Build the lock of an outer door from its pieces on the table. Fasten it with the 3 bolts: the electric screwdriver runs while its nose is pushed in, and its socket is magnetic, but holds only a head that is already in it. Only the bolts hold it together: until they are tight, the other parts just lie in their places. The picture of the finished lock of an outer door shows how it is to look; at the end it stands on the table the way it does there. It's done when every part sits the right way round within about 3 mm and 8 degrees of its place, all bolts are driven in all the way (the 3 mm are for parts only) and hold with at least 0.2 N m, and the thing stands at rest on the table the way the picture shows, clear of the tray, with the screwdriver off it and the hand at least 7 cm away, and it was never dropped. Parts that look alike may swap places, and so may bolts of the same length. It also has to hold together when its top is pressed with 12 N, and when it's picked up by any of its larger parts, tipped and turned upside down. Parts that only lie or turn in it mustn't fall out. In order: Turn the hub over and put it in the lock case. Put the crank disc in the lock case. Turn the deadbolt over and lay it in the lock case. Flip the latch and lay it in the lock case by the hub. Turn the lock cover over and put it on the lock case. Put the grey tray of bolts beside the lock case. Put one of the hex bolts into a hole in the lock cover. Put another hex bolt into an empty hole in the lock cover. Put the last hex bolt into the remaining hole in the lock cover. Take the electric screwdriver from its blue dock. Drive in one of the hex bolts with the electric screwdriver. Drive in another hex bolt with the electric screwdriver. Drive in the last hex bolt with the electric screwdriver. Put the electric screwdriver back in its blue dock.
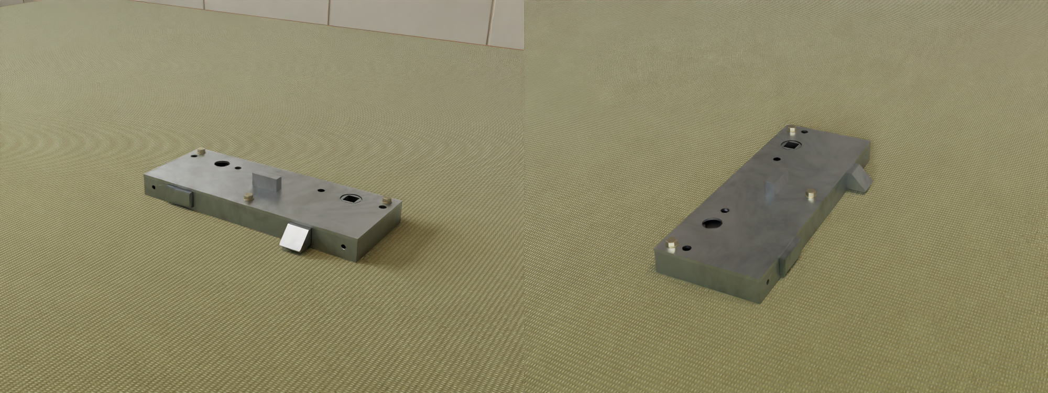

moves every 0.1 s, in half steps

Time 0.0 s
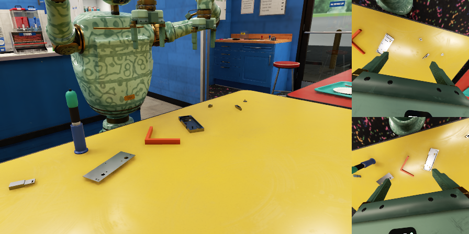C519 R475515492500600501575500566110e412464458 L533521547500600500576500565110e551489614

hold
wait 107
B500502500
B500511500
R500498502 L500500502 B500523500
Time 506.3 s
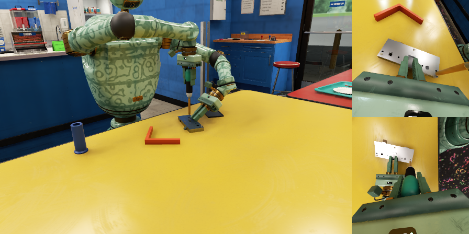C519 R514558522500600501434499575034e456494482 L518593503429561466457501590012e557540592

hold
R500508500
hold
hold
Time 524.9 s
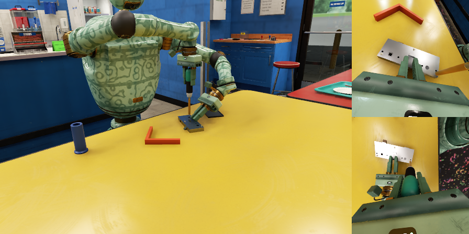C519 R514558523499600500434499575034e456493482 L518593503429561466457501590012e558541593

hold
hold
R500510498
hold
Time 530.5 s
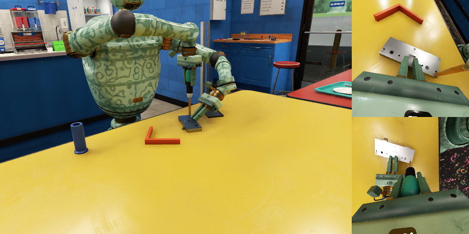C519 R515559522500600500435500576034e456492482 L518593503429561466457501590012e558541593

R498496498
R498492498
R498490498
R498488498
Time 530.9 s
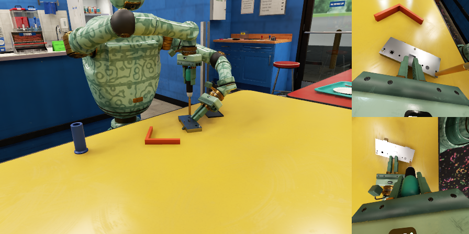C519 R515557522500600500435500576034e456492482 L518593503429561466457501590012e558541593

R498490500
hold
hold
hold
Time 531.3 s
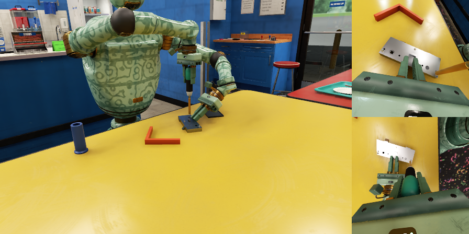C519 R514557522500600499435500576034e456491483 L518593503429561466457501590012e558541593

hold
hold
hold
hold
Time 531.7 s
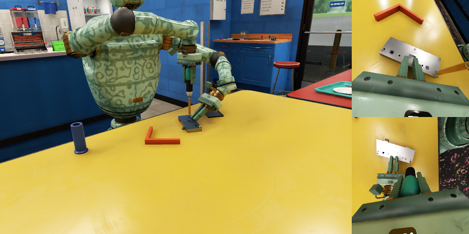C519 R514557522500600499435500576034e456491483 L518593503429561466457501590012e558541593

hold
hold
hold
hold
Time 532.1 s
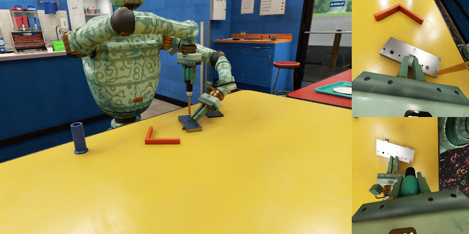C519 R514557522500600499435500576034e456491483 L518593503429561466457501590012e558541593

hold
hold
hold
hold
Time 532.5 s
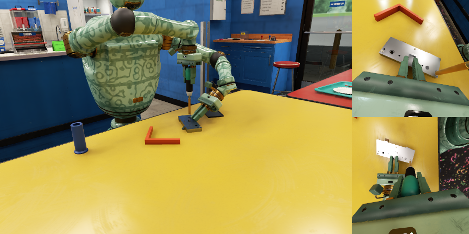C519 R514557522500600500435500576034e456491483 L518593503429561466457501590012e558541593

hold
hold
hold
hold
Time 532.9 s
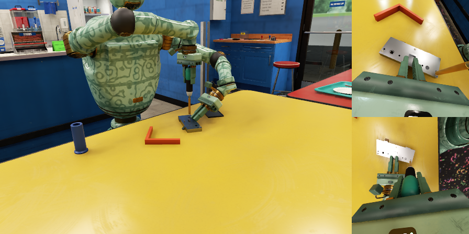C519 R514557522500600500435500576034e456491483 L518593503429561466457501590012e558541593

hold
hold
hold
hold
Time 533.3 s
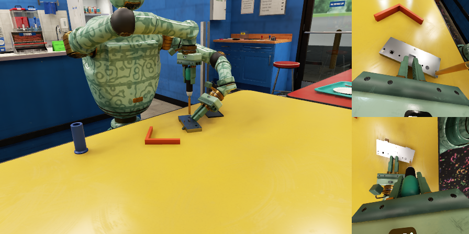C519 R514557522500600500435500576034e456491483 L518593503429561466457501590012e558541593

hold
hold
hold
hold
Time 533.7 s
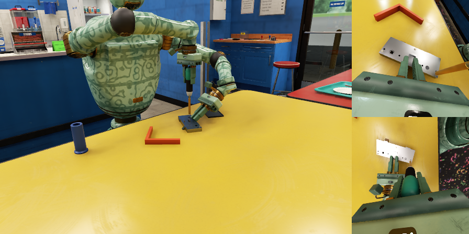C519 R514557522500600500435500576034e456491483 L518593503429561466457501590012e558541593

hold
R500496500
hold
hold
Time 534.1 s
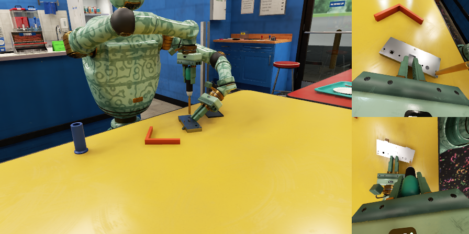C519 R515556522500600500435500576034e456491483 L518593503429561466457501590012e558541593

hold
hold
hold
hold
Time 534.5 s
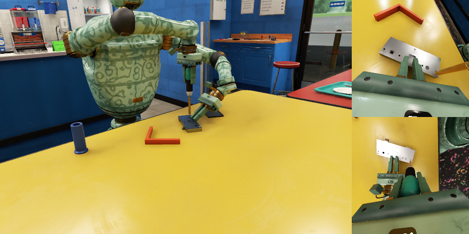C519 R515556522500600500435500576034e456491483 L518593503429561466457501590012e558541593

R498498500
hold
hold
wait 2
L500502502
